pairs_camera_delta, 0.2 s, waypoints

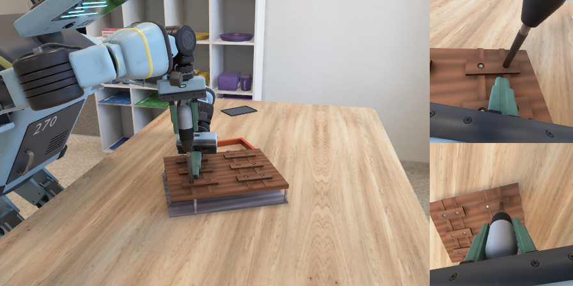R -73 -39 915, 8 95 30, -97 14 -18, 37. L -55 81 1003, -4 84 -54, -100 0 7, 0. Base. Camera 1286, -1 -93 -38

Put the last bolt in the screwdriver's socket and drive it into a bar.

R: position x=+1 y=-2 z=+0 rotation rx=+1.0 ry=+0.0 rz=+0.0 grip=-11 | L: position x=-3 y=+26 z=+13 rotation rx=+3.6 ry=+0.0 rz=+1.2 | base forward=+0 left=+0 turn_left=+0.0
